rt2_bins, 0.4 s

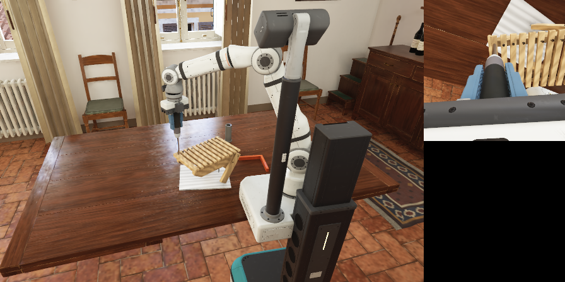R 303 465 317, 0 0 -100, 48 -88 0, 31. Base. Camera -795 508 874, 85 -15 -50, -18 -98 0

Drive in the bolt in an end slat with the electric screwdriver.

0 128 128 127 128 128 128 254 128 128 128
